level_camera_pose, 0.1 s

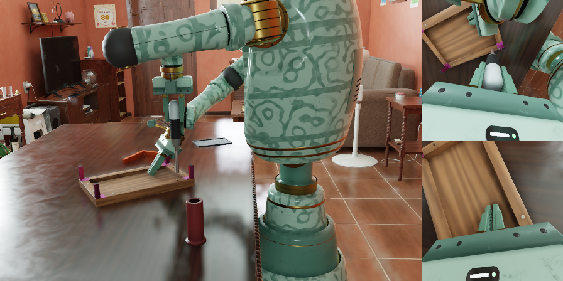R -207 457 1356, -55 81 -19, -31 1 95, 4. L -116 260 1265, 0 100 2, 100 0 -7, 32. Base. Camera 483, -1 26 97, 100 3 0
R448614589445581481469501595004 L471565566500600502600500493032 B500500500

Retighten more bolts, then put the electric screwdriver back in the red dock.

R448615589445581481469501595007 L471565566500600502600500493023
